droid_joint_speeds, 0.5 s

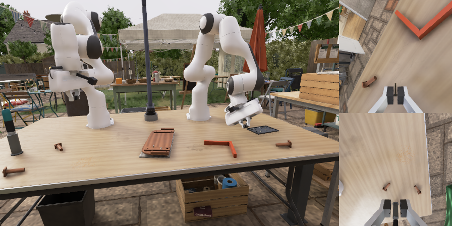R joints 24 -11 -20 140 -5 50 -66, 519 -329 271, 0 0 -100, 96 -28 0, 15. L joints -24 14 7 147 145 29 -40, 490 473 78, 71 -9 -70, -63 -52 -57, 6. Camera 1301 -38 380, -96 13 -25, 14 99 -3

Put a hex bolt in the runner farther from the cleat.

[0.00, 0.00, 0.00, 0.00, 0.00, 0.00, 0.00, 0.82, 0.26, -0.07, 0.08, 0.05, -0.34, -0.07, -0.60, 1.00]
